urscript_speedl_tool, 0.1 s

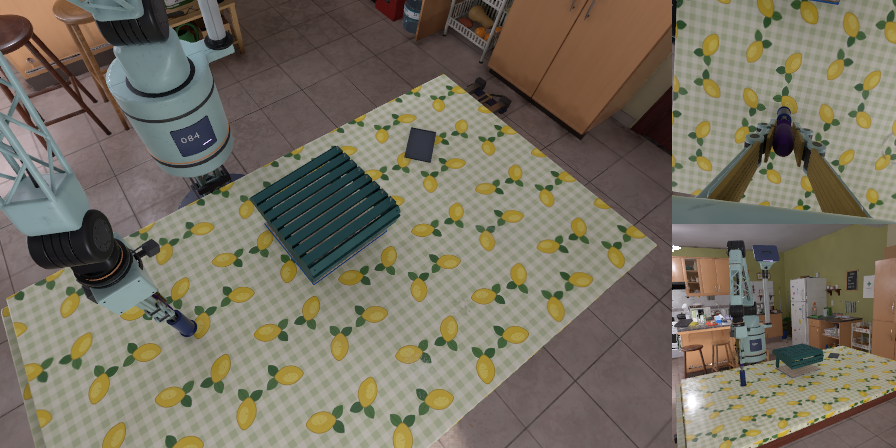R -407 854 266, -1 100 0, 62 0 -78, 30. Base. Camera 1050, 0 87 50, 100 0 0

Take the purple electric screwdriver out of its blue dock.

speedl(in_tool([0.003, -0.007, -0.215, 0.00, 0.00, 0.00]), a=5)
rq_move(255)
set_base([0.000, 0.000, 0.00])
